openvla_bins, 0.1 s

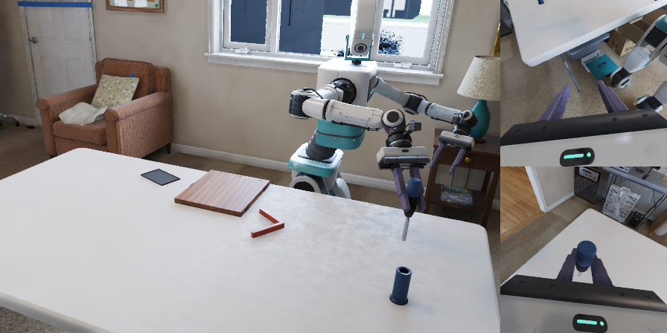R 431 104 1184, 6 90 -44, -99 1 -11, 31. L 798 9 1878, -53 82 -21, -70 -29 65, 70. Base. Camera 767, 3 -93 -37

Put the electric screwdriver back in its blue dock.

121 134 111 126 147 135 33 128 128 128 128 128 128 140 128 128 128
